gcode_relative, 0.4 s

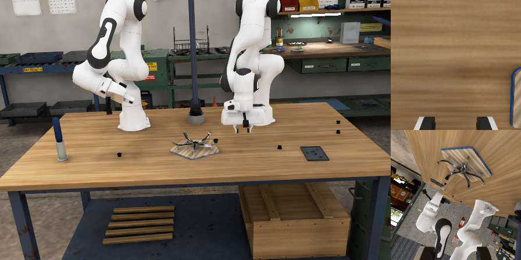R 410 -298 1020, 0 87 -49, -87 -25 -44, 42. L 449 218 863, 0 -1 -100, 0 -100 1, 42. Camera 2078 5 1493, -93 -1 -36, 1 100 -4

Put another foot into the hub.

T1 G91 G1 X0.1 Y0.0 Z0.0
T2 G91 G1 X-2.9 Y94.5 Z-14.5
